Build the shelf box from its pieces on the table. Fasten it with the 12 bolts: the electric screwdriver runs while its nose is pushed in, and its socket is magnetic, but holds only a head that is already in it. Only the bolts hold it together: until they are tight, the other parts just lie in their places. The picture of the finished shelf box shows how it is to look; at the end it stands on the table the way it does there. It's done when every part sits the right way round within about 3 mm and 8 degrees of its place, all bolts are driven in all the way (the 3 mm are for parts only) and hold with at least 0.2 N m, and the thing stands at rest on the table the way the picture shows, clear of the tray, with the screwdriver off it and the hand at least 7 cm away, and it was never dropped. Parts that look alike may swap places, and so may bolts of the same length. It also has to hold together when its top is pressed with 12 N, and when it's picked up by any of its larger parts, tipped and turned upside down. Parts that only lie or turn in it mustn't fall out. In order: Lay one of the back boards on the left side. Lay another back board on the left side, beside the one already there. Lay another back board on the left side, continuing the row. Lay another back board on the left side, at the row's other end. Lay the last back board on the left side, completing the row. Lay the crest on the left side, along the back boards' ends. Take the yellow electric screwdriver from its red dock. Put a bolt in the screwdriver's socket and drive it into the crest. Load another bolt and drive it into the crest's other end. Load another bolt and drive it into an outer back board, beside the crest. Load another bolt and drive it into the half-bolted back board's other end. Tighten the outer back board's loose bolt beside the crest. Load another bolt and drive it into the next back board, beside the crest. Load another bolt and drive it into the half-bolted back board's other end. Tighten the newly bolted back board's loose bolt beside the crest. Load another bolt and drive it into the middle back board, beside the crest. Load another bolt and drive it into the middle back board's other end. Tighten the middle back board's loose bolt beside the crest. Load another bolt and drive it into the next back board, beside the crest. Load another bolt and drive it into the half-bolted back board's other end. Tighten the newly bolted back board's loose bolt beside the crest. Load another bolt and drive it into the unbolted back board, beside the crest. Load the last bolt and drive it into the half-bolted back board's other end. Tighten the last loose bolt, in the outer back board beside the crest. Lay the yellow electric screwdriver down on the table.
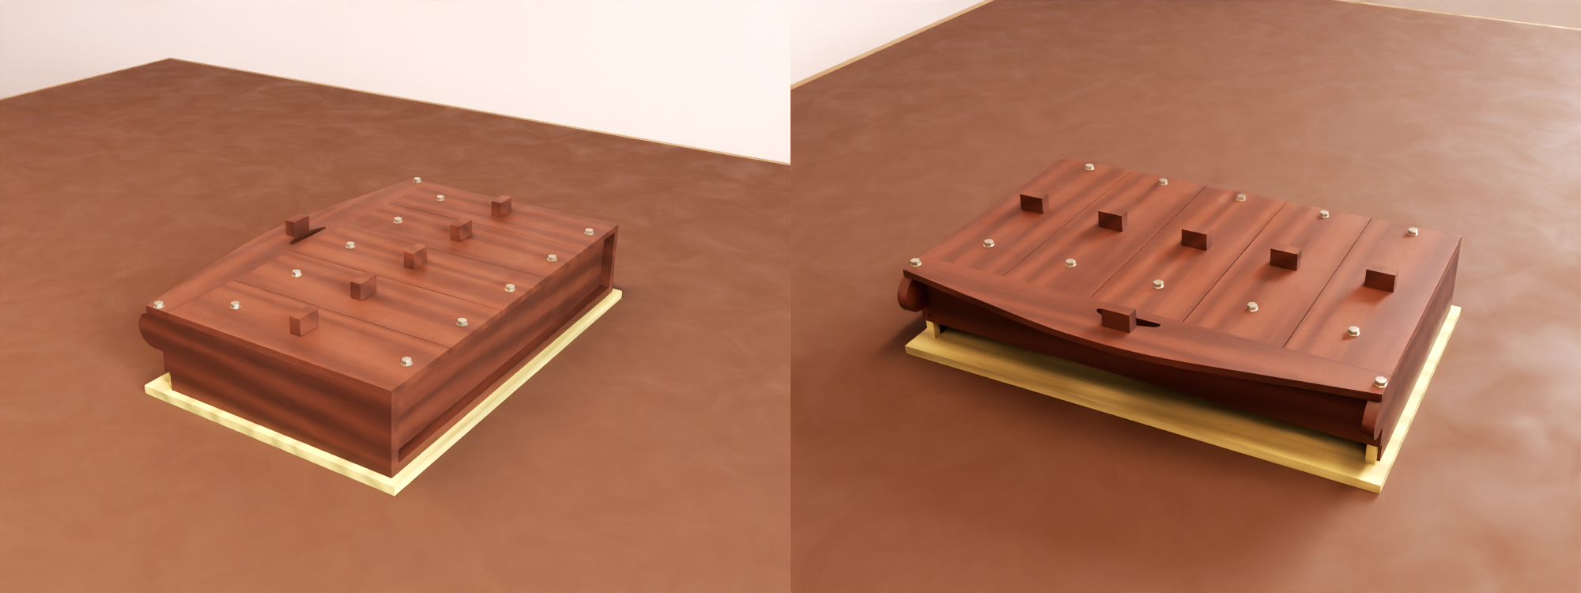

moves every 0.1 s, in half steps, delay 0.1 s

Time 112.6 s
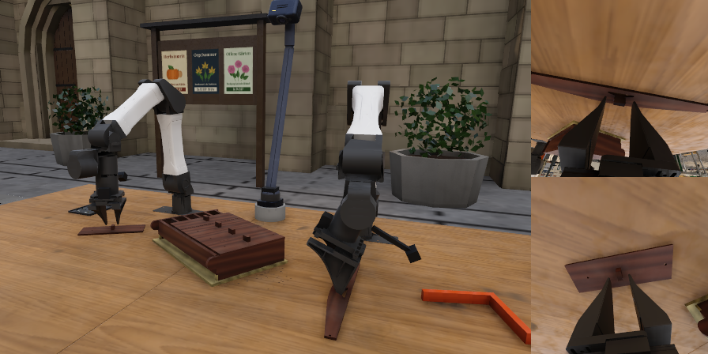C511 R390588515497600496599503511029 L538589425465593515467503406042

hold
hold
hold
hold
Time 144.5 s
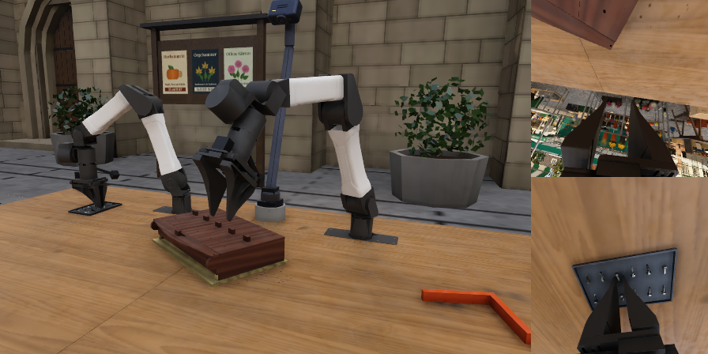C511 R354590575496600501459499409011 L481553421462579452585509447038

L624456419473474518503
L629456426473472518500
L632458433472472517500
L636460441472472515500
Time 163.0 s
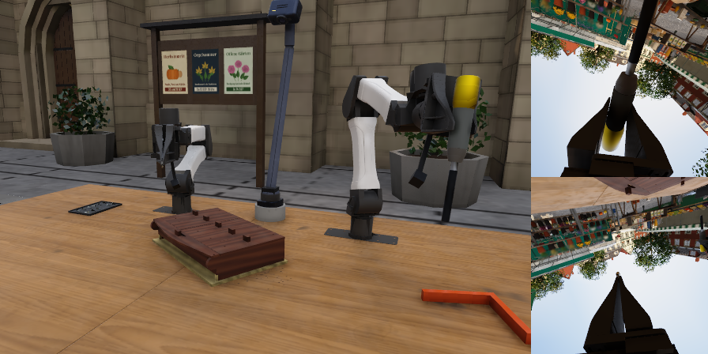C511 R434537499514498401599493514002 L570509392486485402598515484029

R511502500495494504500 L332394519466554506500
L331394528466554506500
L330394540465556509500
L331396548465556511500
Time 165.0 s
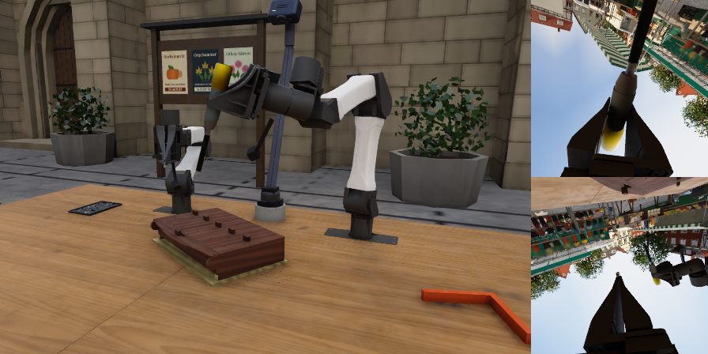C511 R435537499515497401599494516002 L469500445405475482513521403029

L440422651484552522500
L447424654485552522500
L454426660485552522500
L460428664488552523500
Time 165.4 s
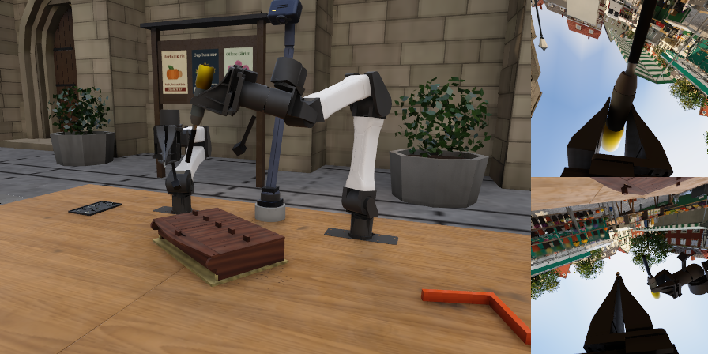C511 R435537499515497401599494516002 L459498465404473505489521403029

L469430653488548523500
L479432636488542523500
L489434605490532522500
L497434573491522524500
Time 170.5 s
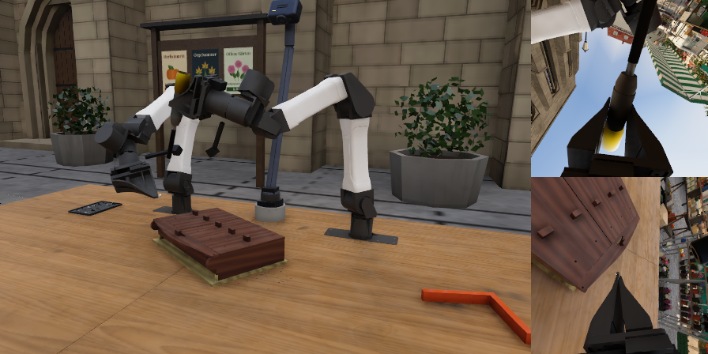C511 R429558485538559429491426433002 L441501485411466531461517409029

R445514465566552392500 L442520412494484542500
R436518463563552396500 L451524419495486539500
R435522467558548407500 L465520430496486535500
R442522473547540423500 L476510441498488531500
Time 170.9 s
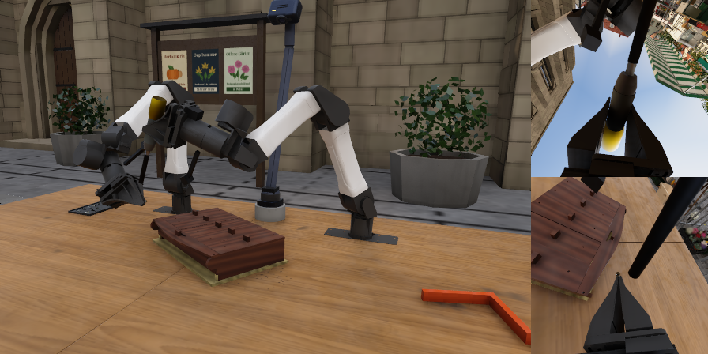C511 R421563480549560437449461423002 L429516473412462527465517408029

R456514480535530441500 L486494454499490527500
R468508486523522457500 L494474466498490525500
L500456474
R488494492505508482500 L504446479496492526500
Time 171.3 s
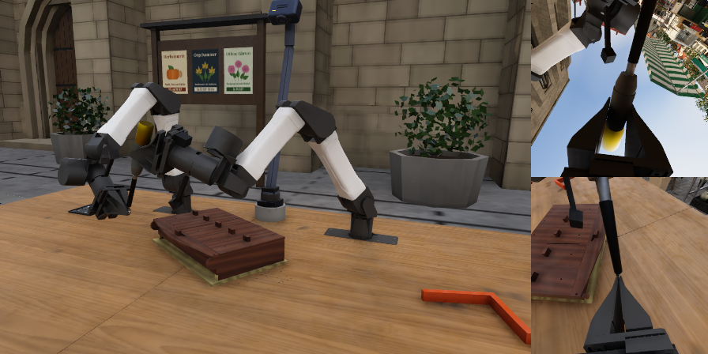C511 R414567478556557440430494429002 L424528467411461523467520408029

hold
hold
hold
L505444482494492522500
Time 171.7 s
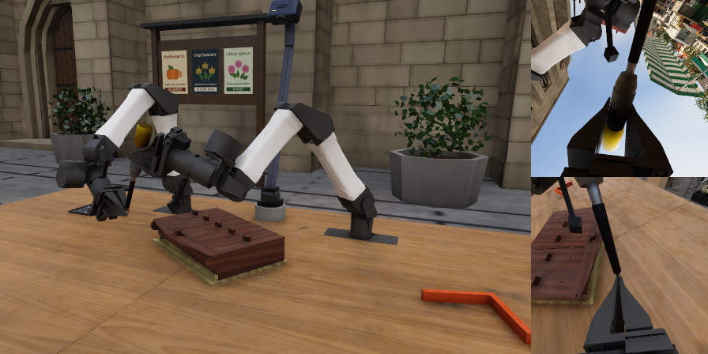C511 R413568477557556439428499431002 L424529466411460523467520408029

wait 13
R495490498499502494500 L509440492494494520500
R496488502497502493500 L512436501492496521500
R497486503 L512434503491498519500
R497484503496502491500
L512434503
R499486503
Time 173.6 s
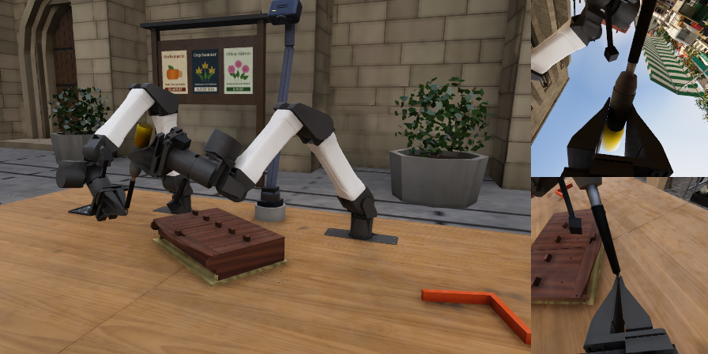C511 R413567477557555439427499431002 L424529467411460523467520408029

hold
hold
hold
hold
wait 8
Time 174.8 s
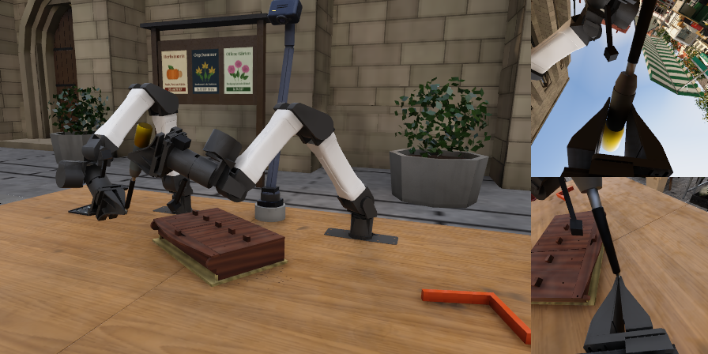C511 R413566478558554438427499431002 L424529467411460523467520408029

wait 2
R500490500498500495500
R502488499496498495500 L512434503
R503486497494498496500
R503486497
R503484497494498496500 L511438504
R505480496491496495500 L509448505494498516500
R506474493489496494500 L506460508494500511500
R506468493486496493500 L504472509497500508500
R506468493 L502478510496502506500
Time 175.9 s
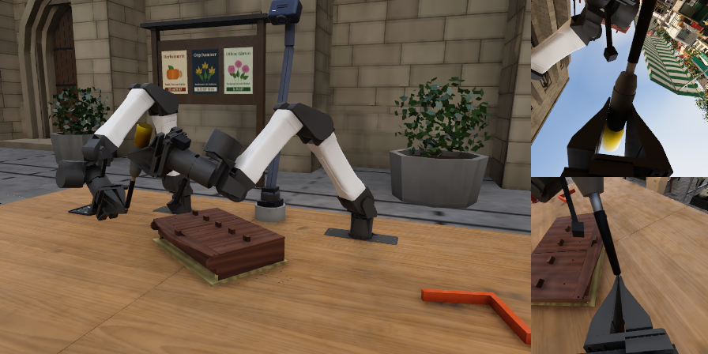C511 R413566477559552438428499431002 L424529467412460524466520408029

R504468498490498491500 L501480508
R503468501491498489500
hold
hold
R504472500492498491500
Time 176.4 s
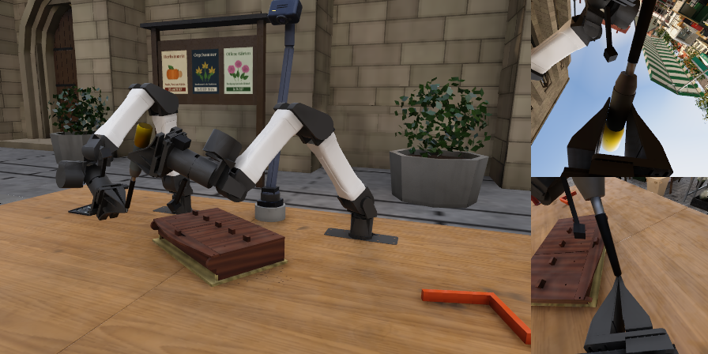C511 R413565478559552438428500431001 L424529468412460524466520408029

L502478505496500506500
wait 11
L502478505496500506500
hold
hold
hold
hold
hold
hold
hold
R501472497490498493511
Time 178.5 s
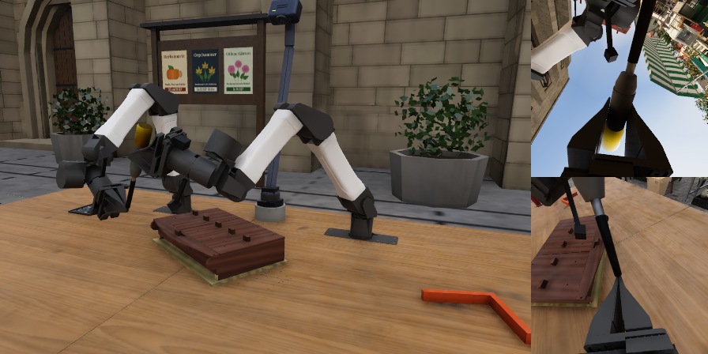C511 R414565478560551439428501431001 L424529468411460524466520408029

hold
hold
R497482499495500498500 L511450504492500512500
R495488498496500502500 L522416506491500519500
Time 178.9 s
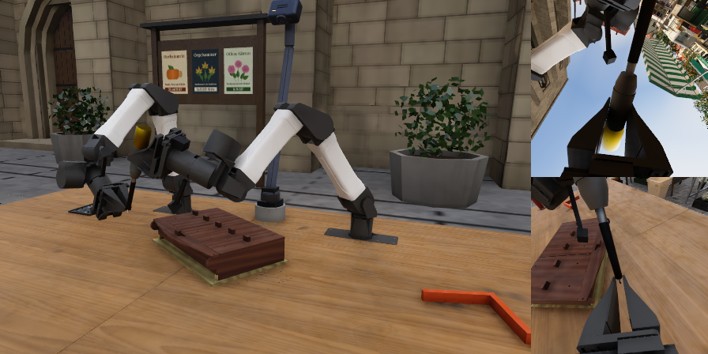C511 R414564478561549438428502431012 L423530468411462524466521408029

R494500501499500503500 L529398502489500520500
R495512502 L532390499487500519500
R489524505500498509500 L543392488482496514500
R479534507502500514500 L556400469475490509500
R461544511503500523500 L574410446469484503500
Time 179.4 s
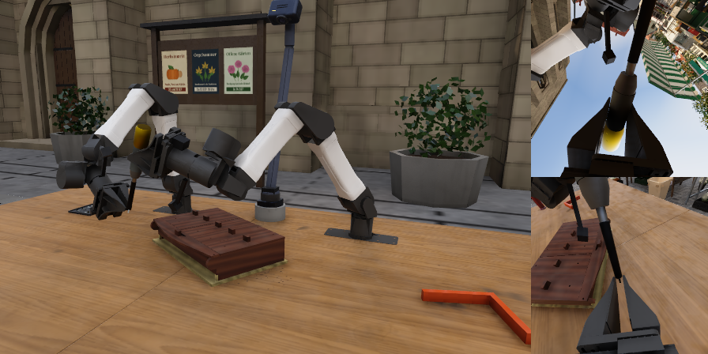C511 R414564478561549438428501430012 L424529466410463524467522408029

R442548517506502533500 L594428420463476496500
R420548522505502541500 L609446404461472491500
R399544529505502550500 L622460400461470486500
R387540536504500555500 L626468410462474484500
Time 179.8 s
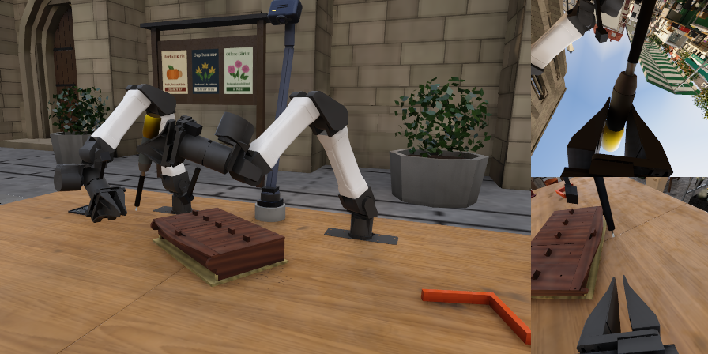C511 R409569480555555438427495432012 L433524457407469520475514404029

R387542545507500556500 L629474426464478483500
R390544557513498553500 L630476443464480483500
R392546567516496552500 L633478455465482485500
R390544579519496553500 L627480466468484486500
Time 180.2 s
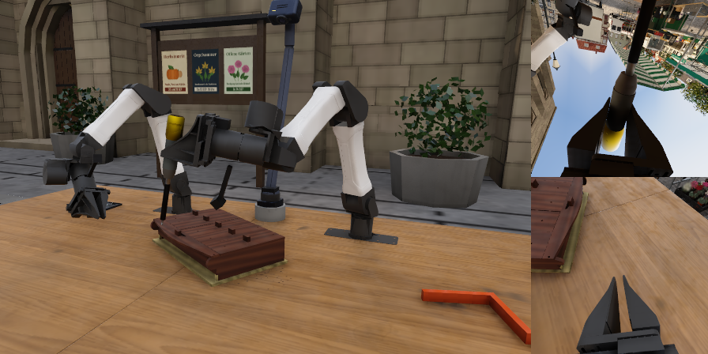C511 R393572484538566436428478434012 L450526442402483510489506401029

R389542586523494551500 L615482474471488489500
R391540596525492548500 L589496478480492489500
R395538603529492546500 L558518483490496491500
R400536611530490544500 L532532488497498493500
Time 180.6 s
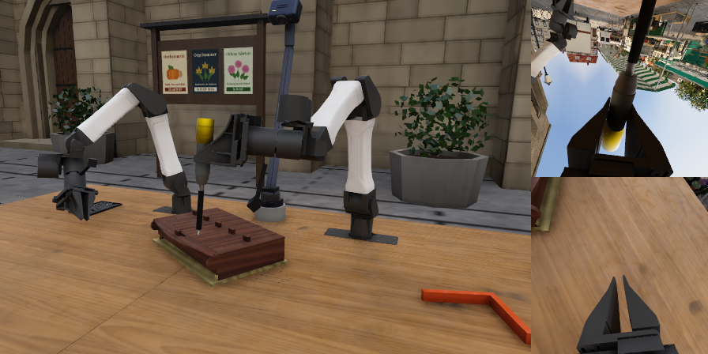C511 R377576494520577440433466434012 L467528436400493502498498400029

R408534619533488540500 L516536493499500494500
R413534625536488537500 L507526495498502496500
R416532633539486533500 L503516492
R424530640540486531500
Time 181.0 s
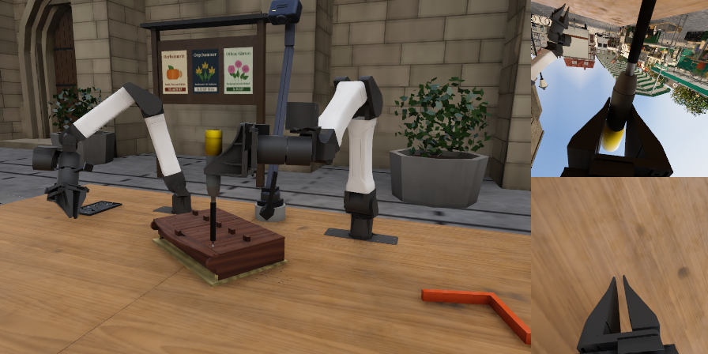C511 R362579509505586449441461430012 L471533435400498501499501400029

R430528649542486525503
R439524655543484523500
R448520660545484517497 L504494494493500503500
R457516665546482515500
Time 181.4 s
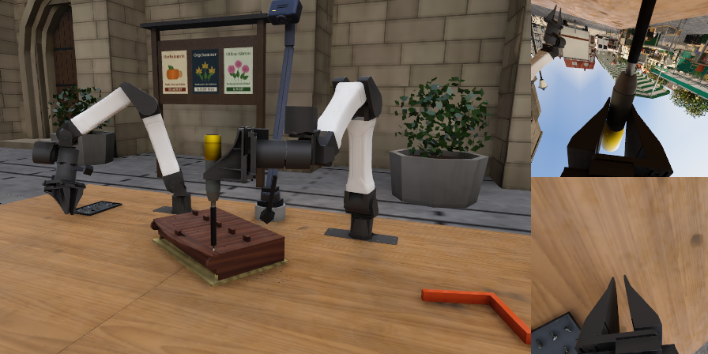C511 R351582527492593463447465423015 L470536434400499501499502400029

R467514669546482510500
R476510670546482506500
R483506669545484502500
R491504663543484499500
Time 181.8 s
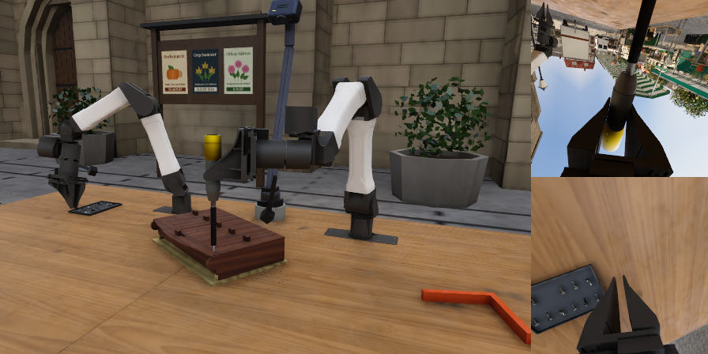C511 R344583549485597480453475416012 L470536434400499501499502400029

R497502657540486496503
R506506637534486492500
R510512613527490486497
R514522581519492483500
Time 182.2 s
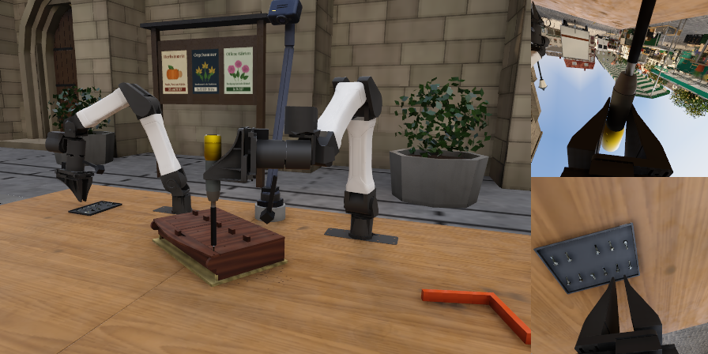C511 R342583570484599496455489411015 L470536434400499501499502400029

R513528549510494483500
R512530527506496484500
R508524514503496486500
R504516509
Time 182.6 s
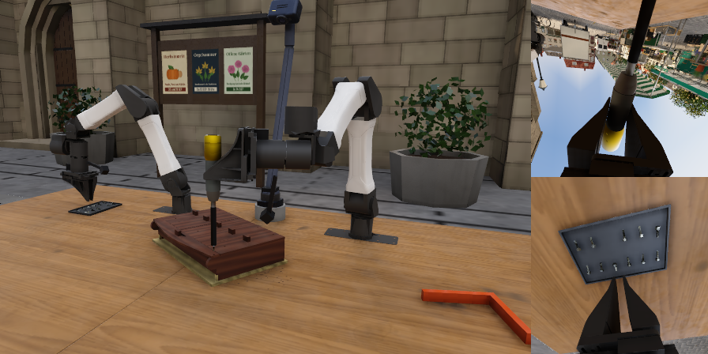C511 R343586579490599503456498410012 L470536434400499501499502400029

hold
R500504509501498497503
R500504509501498497500
R500504509501498497496
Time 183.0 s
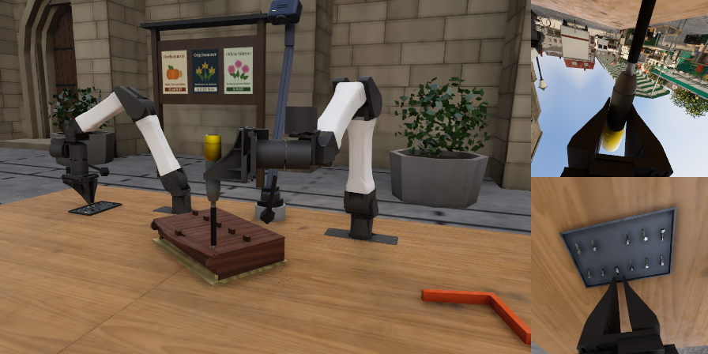C511 R344587580493600502457499410015 L470536434400499501499502400029

hold
hold
hold
hold
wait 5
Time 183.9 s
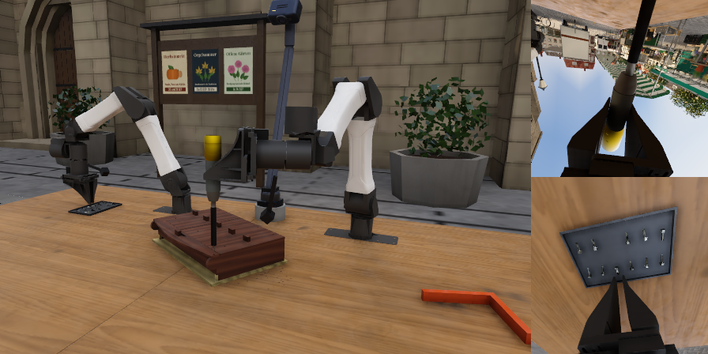C511 R344587580492600502457499410011 L470536434400499501499502400029

hold
hold
hold
hold
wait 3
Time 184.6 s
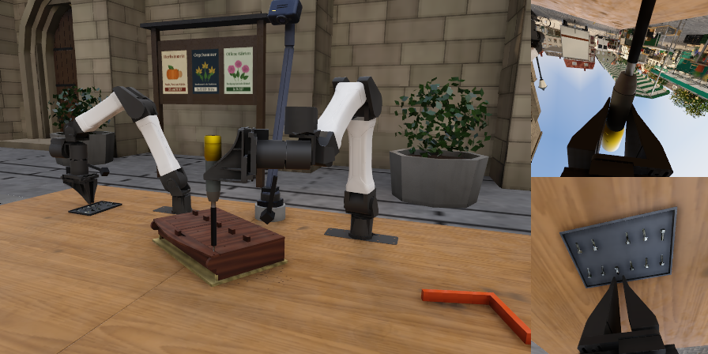C511 R344587580492600502457499410011 L471536434400499501499502400029

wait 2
R502504505500500496500 L502486495491500504500
R509508500499500492500 L499468498486500508500
R516512493497500488500 L497450499483500512500
R518514492 L497446499
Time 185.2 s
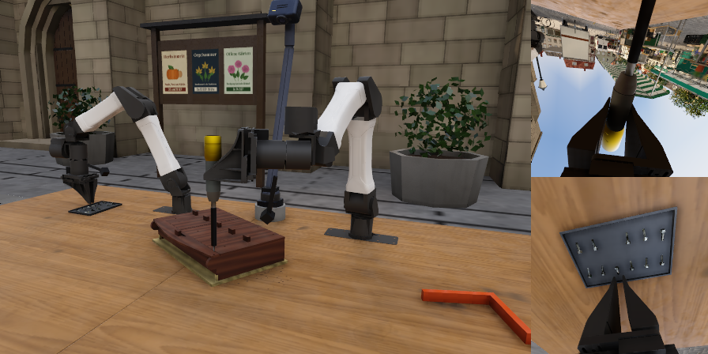C511 R344587580493600502457499410011 L471536434400499501499502400029

R516516493497500488500
R513514494
hold
hold
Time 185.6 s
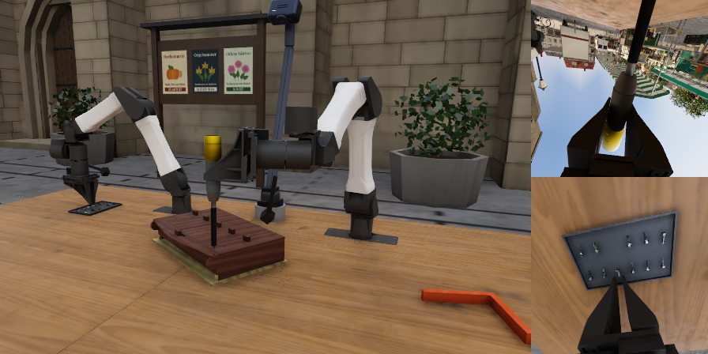C511 R345588579495600502457499410011 L470536434400499501499502400029

hold
hold
hold
hold
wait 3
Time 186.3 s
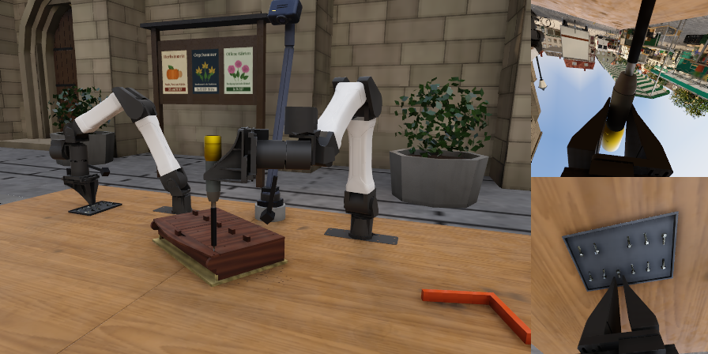C511 R345588579495600502457500410011 L470536434400499501499502400029

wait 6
R504512498
R496516500499500498500
R491520500
R491520500
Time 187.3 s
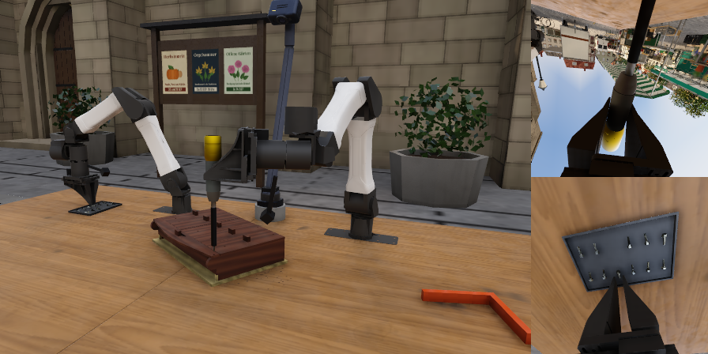C511 R345589579496600502457500410011 L470536434400499501499502400029

R492520501
R492520501
R492518501500500500500
R494520501499500498500
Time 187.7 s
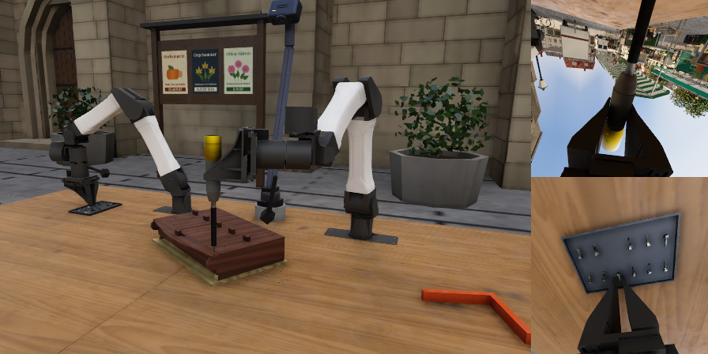C511 R345590579496600502457500410011 L470536434400499501499502400029

R496520500
hold
hold
hold
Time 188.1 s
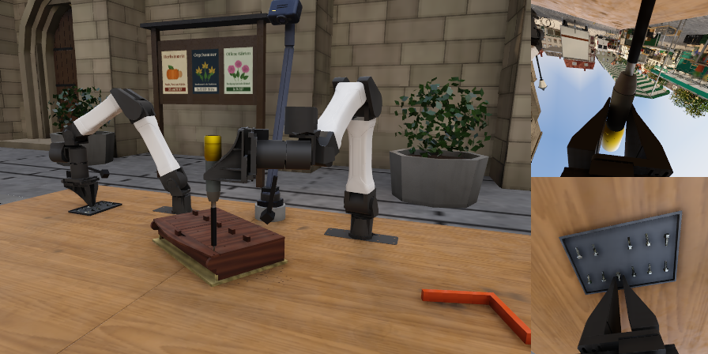C511 R345590579496600501457500410011 L470536434400499501499502400029

hold
hold
hold
hold
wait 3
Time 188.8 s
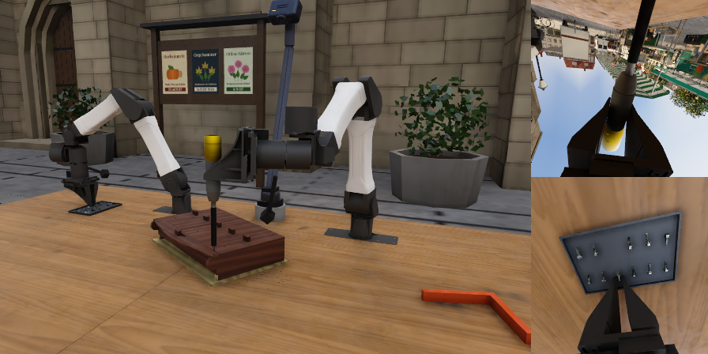C511 R345590579496600501457500410011 L470536434400499501499502400029

hold
hold
hold
hold
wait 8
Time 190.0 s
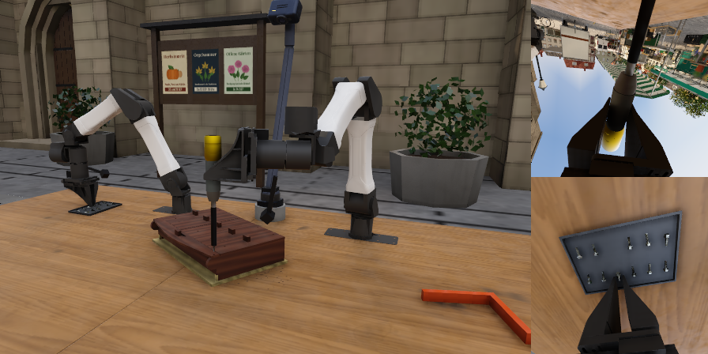C511 R345590579497600501457500410011 L470536434400499501499502400029

hold
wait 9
R496516500499500498497
hold
R496516502501500497497
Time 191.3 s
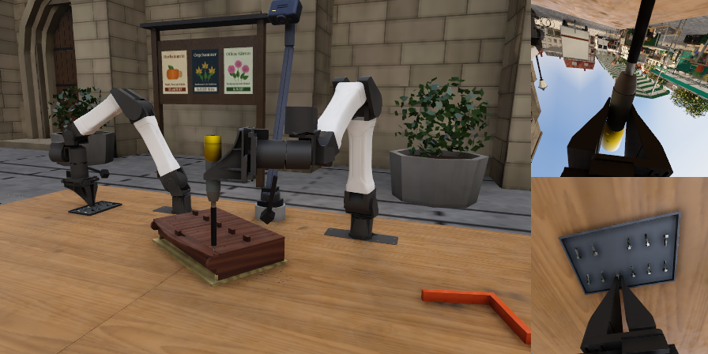C511 R345590579496600501457499410006 L470536434400499501499502400029

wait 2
R496514502
R498512501
R494500501501500502500
R487482501502500510500
R481466495503500516500
R470452487501500522500
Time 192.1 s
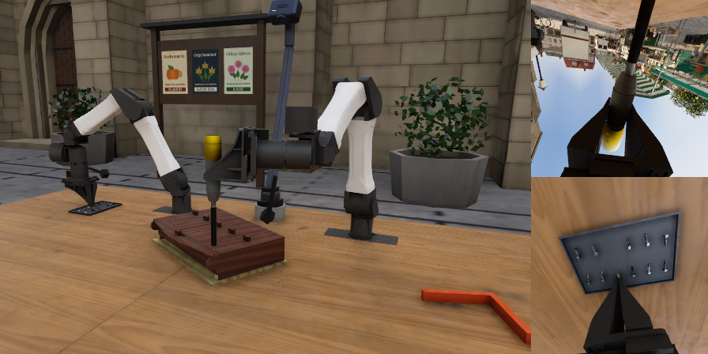C511 R345590579496600501457499410002 L470536434400499501499502400029

R458440468498498529500
R445436443495496533500
R439448415490490533500
R438470388485486526500
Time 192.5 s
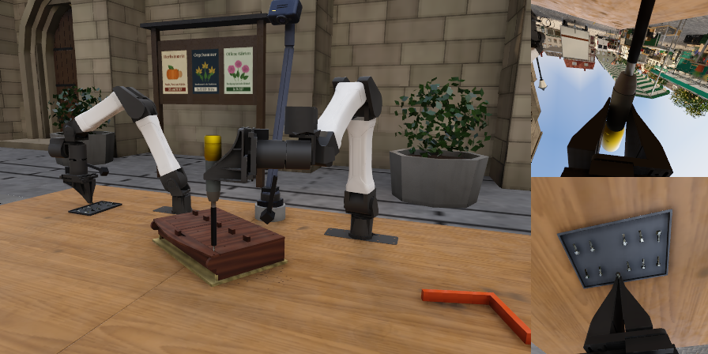C511 R343586577490600501459497409002 L470535434400499501499502400029

R441486371482484523500
R447494359480482520500
R454496354479482518500
R459496352479482516500
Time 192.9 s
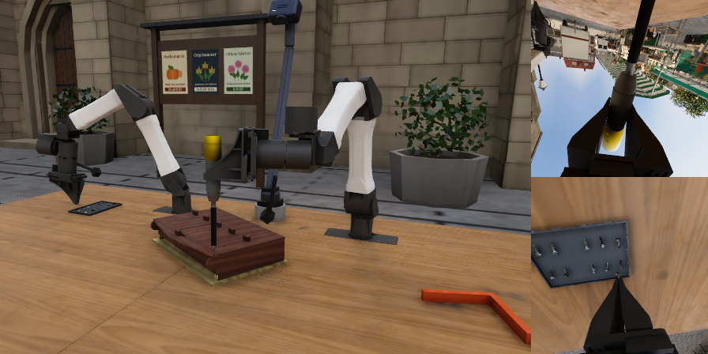C511 R338584561483598495468489406002 L470535434400499501499502400029

R465494350478480514500
R473496348477480512500
R483494348476480510500
R494494347475480509500
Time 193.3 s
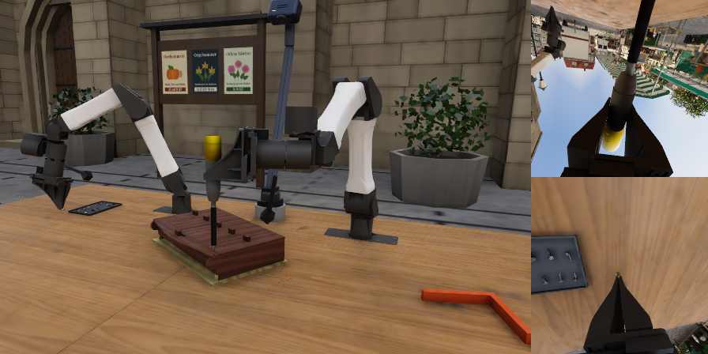C511 R335583541479597485480480404002 L470535434400499501499502400029

R502490346475480507500
R510490345475478507500
R519488343474478505500
R528488344473478503500
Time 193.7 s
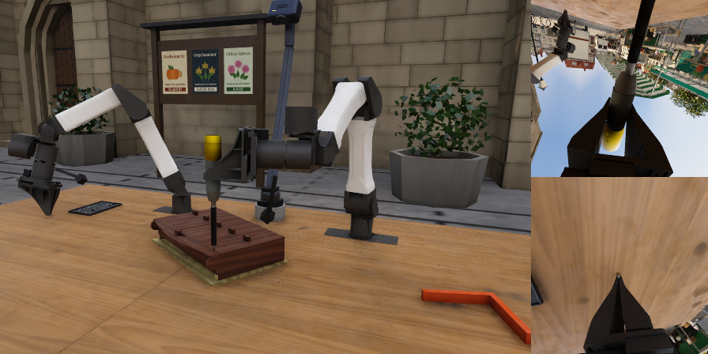C511 R337582521479594474492472404002 L470535434400499501499502400029

R535488345473478503500
R542486346474478500500
R551484349473476499500
R560482349473476499500
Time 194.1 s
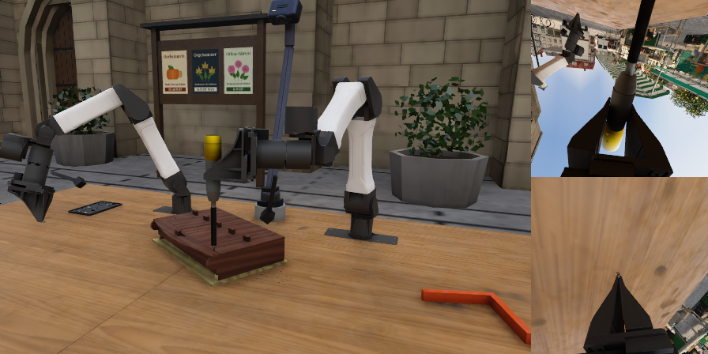C511 R344581501482591463505463407002 L470535434400499501499502400029

R568482357474476496500
R574484365474476496500
R578484370475476493500
R583482372475476493500
